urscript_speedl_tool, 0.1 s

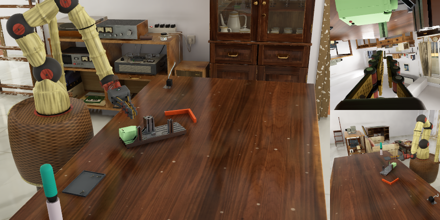R -168 667 1560, 46 22 -86, 89 -9 45, 6. Base. Camera 809, -2 39 92, 100 4 0

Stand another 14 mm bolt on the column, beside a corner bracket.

speedl(in_tool([0.065, 0.022, -0.143, -0.01, -0.06, -0.11]), a=5)
rq_move(243)
set_base([0.000, 0.000, 0.00])
